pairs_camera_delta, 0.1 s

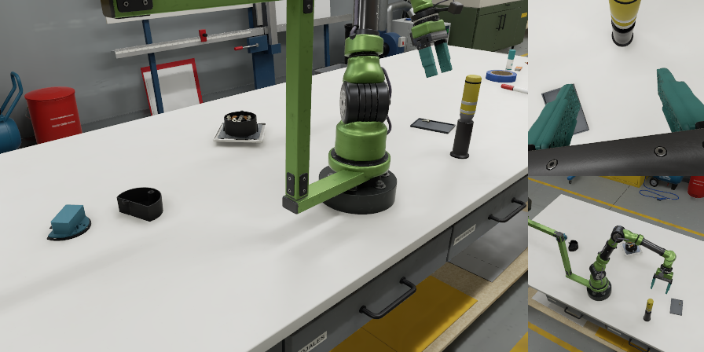R 457 -278 1227, 29 95 11, -68 29 -68, 80. Camera 1269, -2 -90 -44

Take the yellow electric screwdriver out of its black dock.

position x=+30 y=+7 z=-35 rotation rx=+5.1 ry=+4.2 rz=+4.9
